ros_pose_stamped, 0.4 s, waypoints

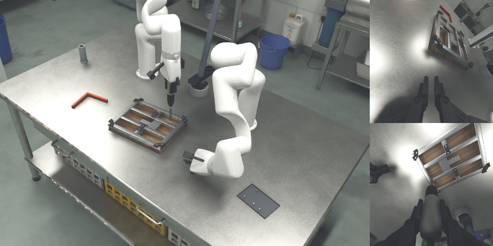R 363 107 1046, 1 1 -100, -35 -94 -1, 31. L 477 314 821, -11 -87 -49, -79 -23 57, 11. Camera 1370 960 1989, -60 -46 -66, -63 78 3
right_pose: {position: {x: 0.3634, y: 0.1068, z: 1.0455}, orientation: {x: -0.984, y: 0.176, z: -0.002, w: 0.006}}
right_gripper: {position: 0.0308}
left_pose: {position: {x: 0.4768, y: 0.3137, z: 0.8208}, orientation: {x: 0.761, y: -0.406, z: 0.182, w: 0.472}}
left_gripper: {position: 0.0110}

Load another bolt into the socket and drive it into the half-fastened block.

right_pose: {position: {x: 0.3341, y: 0.0336, z: 1.0352}, orientation: {x: -0.956, y: 0.294, z: -0.002, w: 0.003}}
right_gripper: {position: 0.0000}
left_pose: {position: {x: 0.5269, y: 0.3408, z: 0.8207}, orientation: {x: 0.861, y: -0.185, z: 0.030, w: 0.473}}
